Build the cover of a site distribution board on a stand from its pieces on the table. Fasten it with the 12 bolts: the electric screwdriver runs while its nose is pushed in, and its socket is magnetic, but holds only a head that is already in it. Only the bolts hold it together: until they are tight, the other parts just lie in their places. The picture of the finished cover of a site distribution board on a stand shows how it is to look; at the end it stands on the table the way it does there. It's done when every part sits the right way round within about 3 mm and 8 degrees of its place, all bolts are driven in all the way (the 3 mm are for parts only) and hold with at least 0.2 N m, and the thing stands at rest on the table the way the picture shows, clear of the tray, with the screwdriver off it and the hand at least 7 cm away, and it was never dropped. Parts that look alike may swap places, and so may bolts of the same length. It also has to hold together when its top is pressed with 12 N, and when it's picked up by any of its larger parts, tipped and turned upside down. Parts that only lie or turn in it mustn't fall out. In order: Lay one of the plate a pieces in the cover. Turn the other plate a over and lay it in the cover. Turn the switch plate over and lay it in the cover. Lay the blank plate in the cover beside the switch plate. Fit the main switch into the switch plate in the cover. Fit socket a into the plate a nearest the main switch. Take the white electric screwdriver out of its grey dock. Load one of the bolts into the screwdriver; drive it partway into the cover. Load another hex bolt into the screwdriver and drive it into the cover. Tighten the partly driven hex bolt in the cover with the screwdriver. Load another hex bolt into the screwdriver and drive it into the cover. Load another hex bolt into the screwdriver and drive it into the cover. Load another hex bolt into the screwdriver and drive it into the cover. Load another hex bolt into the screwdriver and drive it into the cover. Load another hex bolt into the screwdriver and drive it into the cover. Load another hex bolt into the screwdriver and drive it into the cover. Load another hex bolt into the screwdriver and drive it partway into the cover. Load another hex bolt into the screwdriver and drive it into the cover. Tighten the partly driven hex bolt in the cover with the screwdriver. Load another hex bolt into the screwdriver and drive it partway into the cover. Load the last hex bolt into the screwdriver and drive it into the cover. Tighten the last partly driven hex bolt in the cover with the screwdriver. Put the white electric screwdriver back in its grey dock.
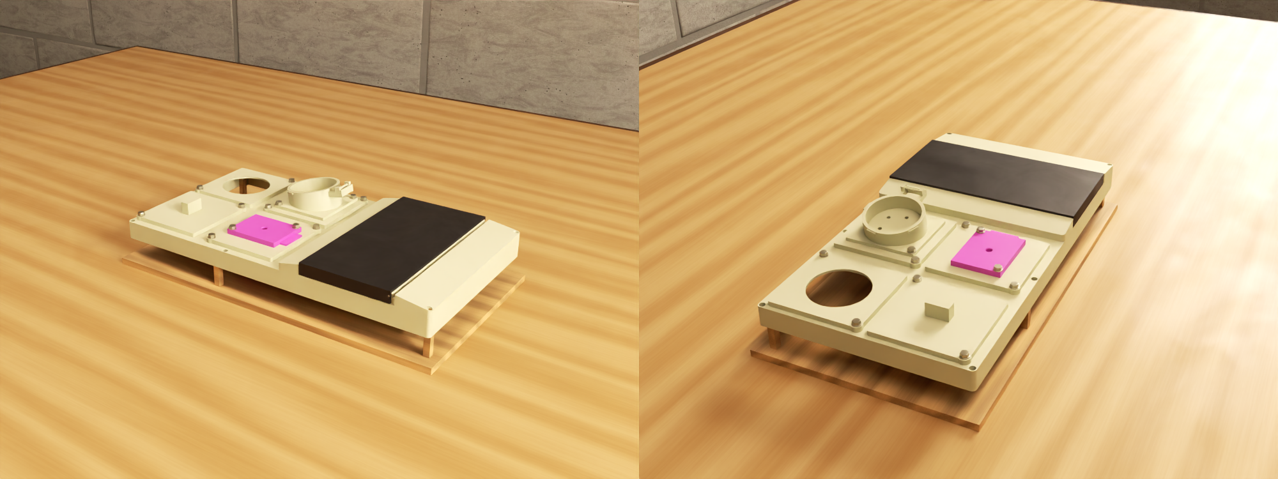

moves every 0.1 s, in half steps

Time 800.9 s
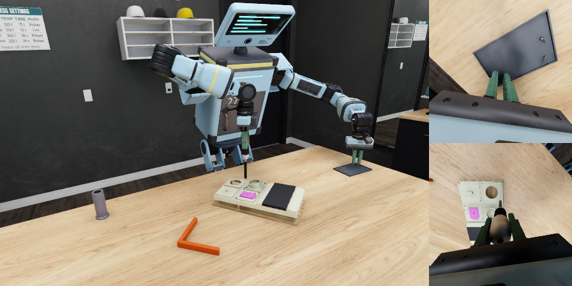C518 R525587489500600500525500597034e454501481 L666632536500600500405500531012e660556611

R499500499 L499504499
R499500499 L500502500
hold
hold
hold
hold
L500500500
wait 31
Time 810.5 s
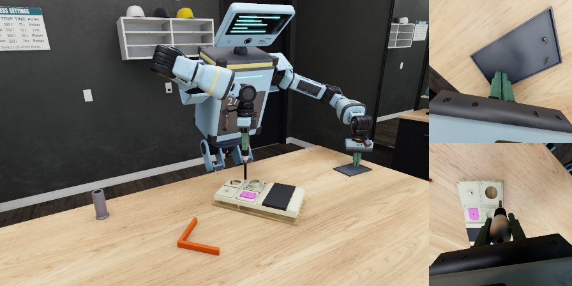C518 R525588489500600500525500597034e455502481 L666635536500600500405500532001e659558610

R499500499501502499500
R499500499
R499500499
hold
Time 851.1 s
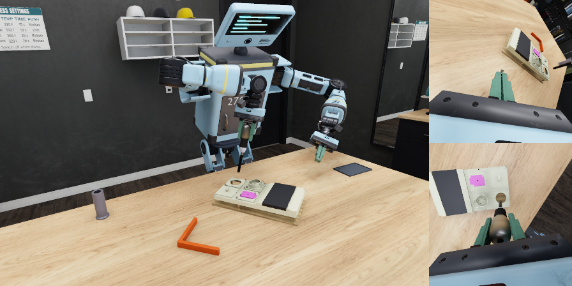C518 R524578489482598494408486536034e460511478 L603611501452554431413461530001e661548602

R504498501508500480500 L477492489484518499500
R503504500508500480500 L474494492484518499500
R501510499506500481500 L473488491482520499500
R500528500504500487500 L467484488476524499500
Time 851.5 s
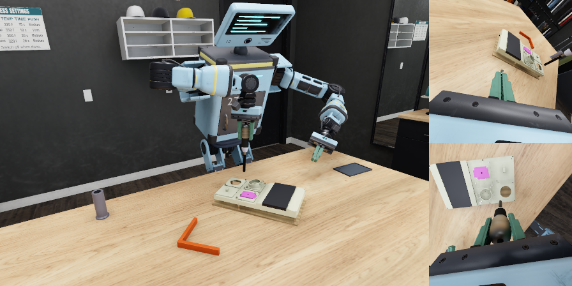C518 R525579489497600499407497536034e451514479 L598609499443546432418466546001e658556603

R500540500501500493500 L464480486473528500500
R500540500 L461482486473528500500
R501526499e501508499 L463482487473528500500
R500512500 L464484489474528498500
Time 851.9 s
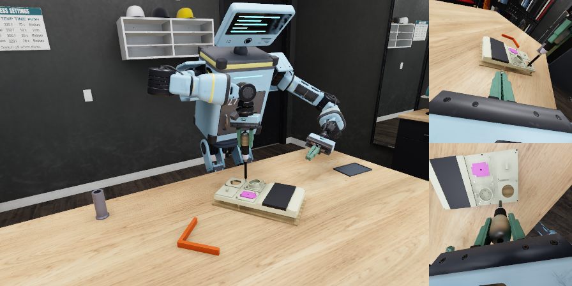C518 R525587489500600500407500536034e450518479 L590605496429534438430478568001e651569602

R500502500 L464484489474528498500
L463486490473528500500
R499500499 L464486491473528500500
R499500499501504499500 L469486493476526499500
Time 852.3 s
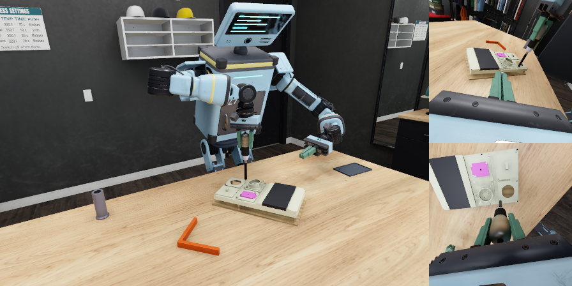C518 R525588489500600500407500536034e450518479 L582602494418523448445493584001e645577597

R499500501501512499500 L477488492482520499500
R501500501500522500500
R501502501500528500500 L499498499
R501502501500532500500 L499500501500502500500
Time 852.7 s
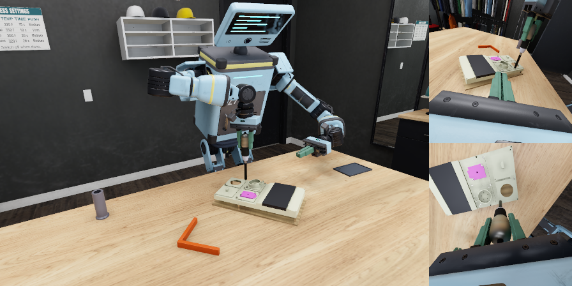C518 R525588489500600500413500549034e450519479 L580600493413519454453500588001e642578593

R500502503500536500500 L499500499
R500502500500536500500e501496499
R500504500500530500500
R500502500500516500500 L500500500
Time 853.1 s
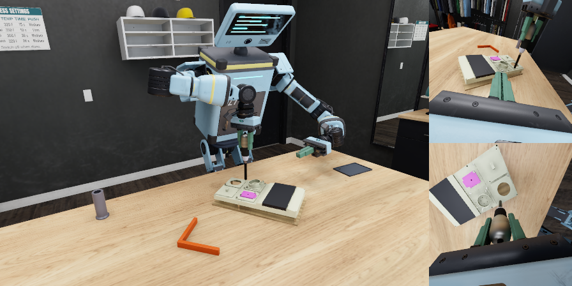C518 R525588489500600500428500569034e450518478 L579600493413519455454500589001e642579592

hold
hold
hold
hold
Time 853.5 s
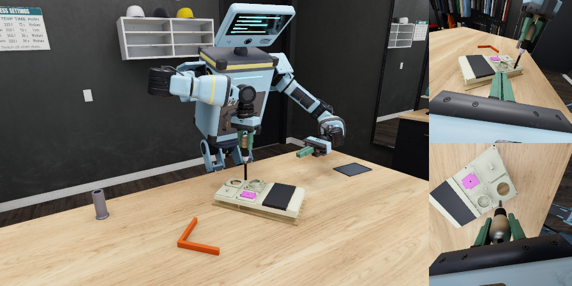C518 R525589489500600500429500571034e450518478 L579600492413519455454500589001e642579592

hold
hold
hold
hold
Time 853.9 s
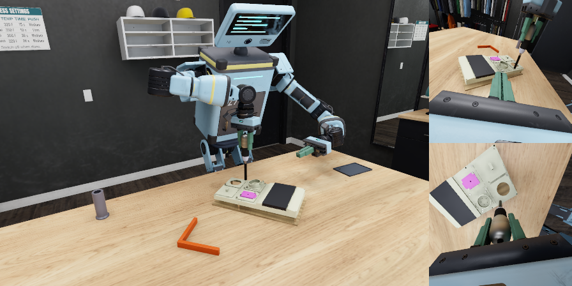C518 R525589489500600500429500570034e450518478 L579600492413519455454500589001e642579592

hold
hold
hold
hold
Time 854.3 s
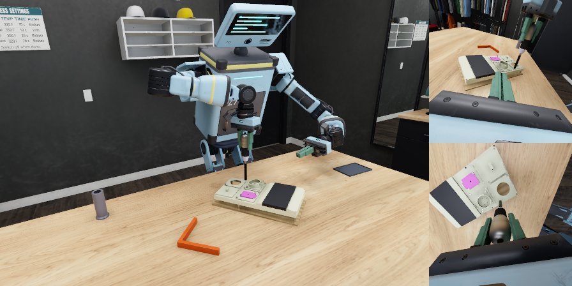C518 R525589489500600500429500570034e450518478 L579600492413519455454500589001e642579592

hold
hold
hold
hold
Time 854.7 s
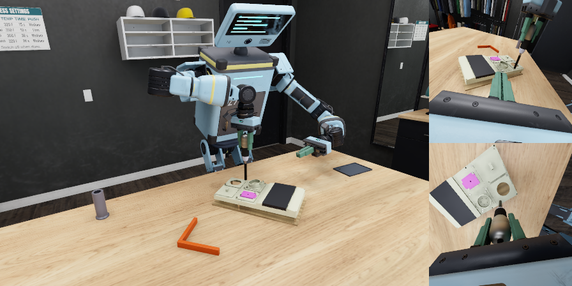C518 R525589489500600500429500570034e450518478 L579600492413519455454500589001e642579592

hold
hold
hold
R500500500
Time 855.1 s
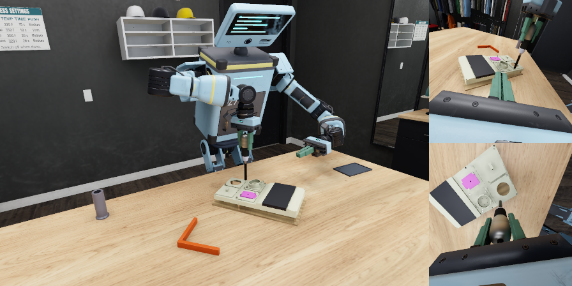C518 R525589489500600500429500570034e450518478 L579600492413519455454500589001e642579592

R500504500
R500508500
R499510499
R499512499
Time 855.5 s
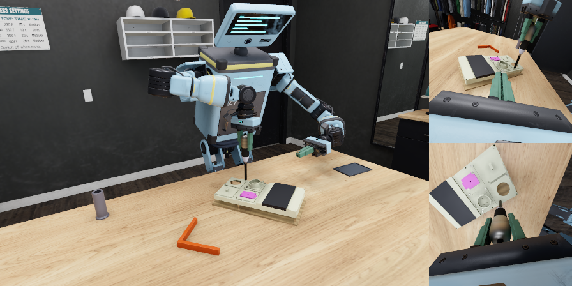C518 R525589489500600500429500570034e450519478 L579600493413519455454500589001e642579592

R500510500
hold
hold
R499508499
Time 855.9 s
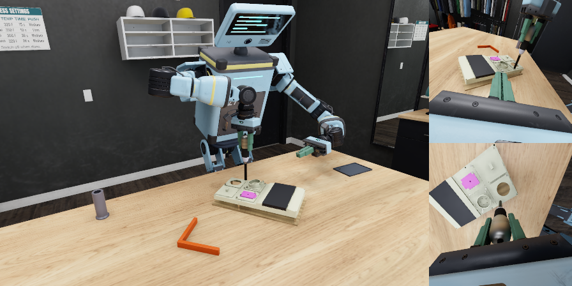C518 R525589489500600500429500570034e450519478 L579600493413519455454500589001e642579592

hold
hold
hold
hold
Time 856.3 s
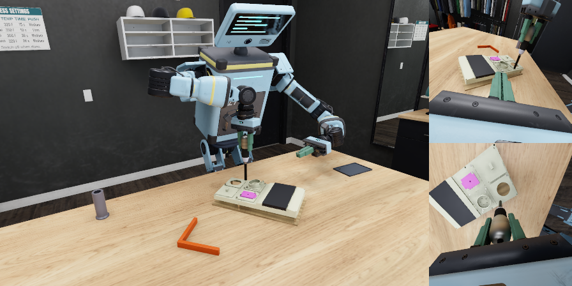C518 R525590489500600500429500570034e450519478 L579600493413519455454500589001e642579592

hold
R501508499
hold
R499508499
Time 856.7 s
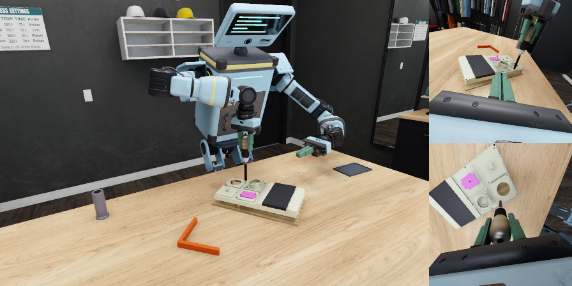C518 R525590489500600500429500570034e450519478 L579600493413519455454500589001e642579592

R499508499
hold
hold
hold
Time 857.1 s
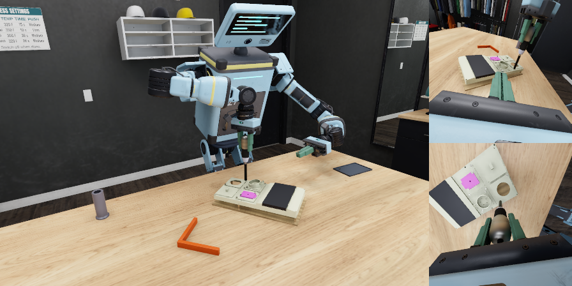C518 R525590489500600500429500570034e450519478 L579600493413519455454500589001e642579592

hold
hold
hold
hold
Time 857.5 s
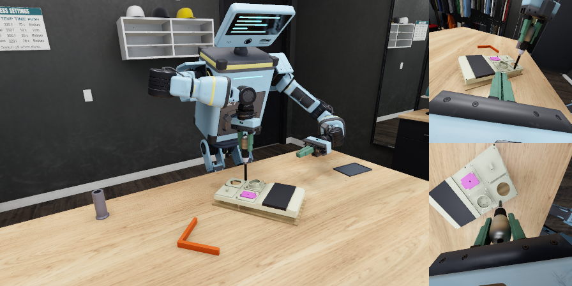C518 R525590489500600500429500570034e450519478 L579600493413519455454500589001e642579592

hold
hold
hold
hold
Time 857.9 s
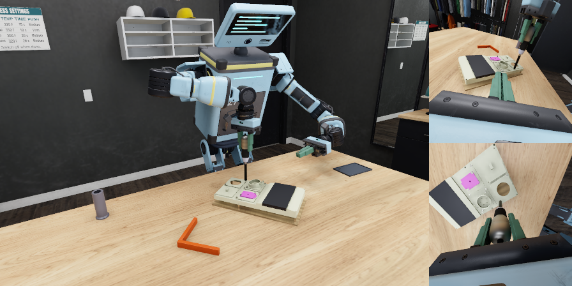C518 R525590489500600500429500570034e450519478 L579600493413519455454500589001e642579592

hold
hold
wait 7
R501504499
R501500499
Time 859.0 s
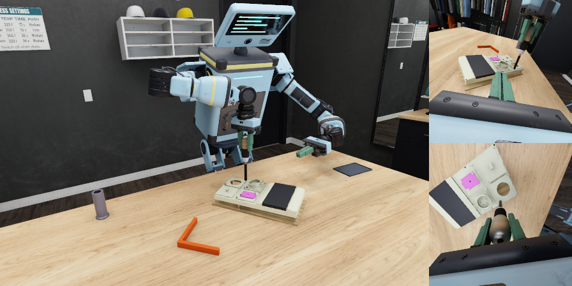C518 R525589489500600500429500570034e450519478 L579600493413519455454500589001e642579592

R508498500500500506500
R518500501499500513500
R527504500498500520500
R533506500498500523500
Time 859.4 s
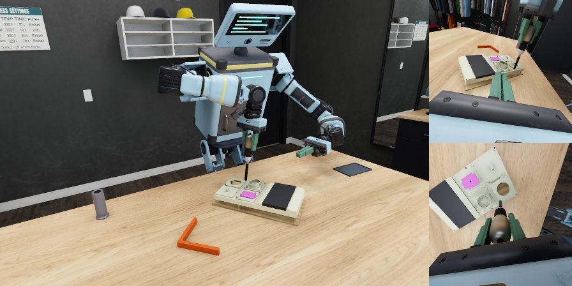C518 R529589489488599500429491570034e459518477 L579600492413519455454500589001e642579592

R534508502498500526500
R535510503498500526500
R534510502498500526500
R533512500498500526500
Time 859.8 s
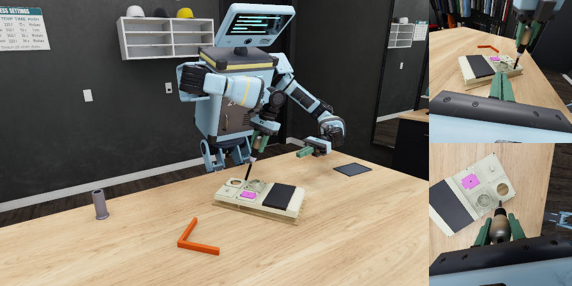C518 R536591489467594499433477571034e479518476 L579600492413519455454500589001e642579592

R530512500497500524500
R528512502497500524500
R526510502498500523500
R524510503498498520500
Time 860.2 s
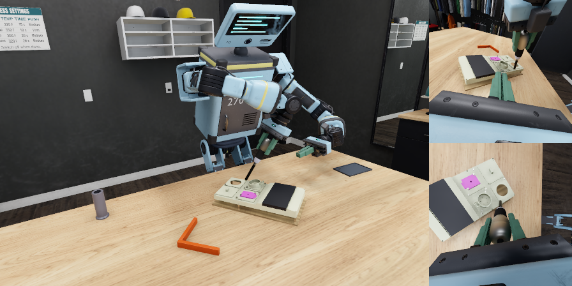C518 R542593490450587498438466571034e496521479 L579600492413519455454500589001e642579592

R521506503498498517500e553502522
R514498502498500511500
R510486501500500506500e522478512
R501478501e510468507
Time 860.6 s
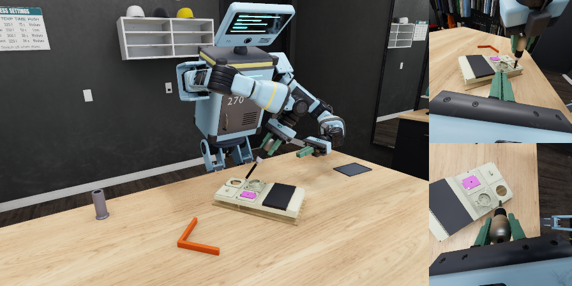C518 R545592490444583497441462571034e504520483 L579600493413519455454500589001e642578592

R507454501500498497500
R516434504501496493500
R528430505504492487500e499442510
R546434507505486480500
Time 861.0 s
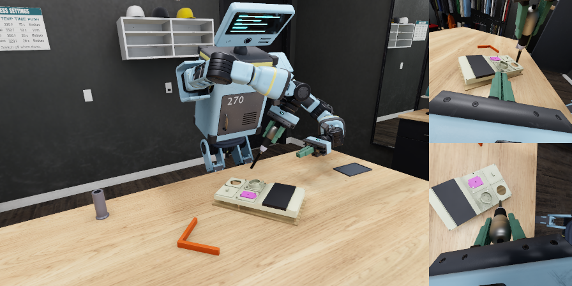C518 R550579491451587496435466568034e504510484 L579600492413519455454501589001e642578592

R555442508506482476500e500456511
R555450508508480474500
R555450505509480473500
R554452504507480471500
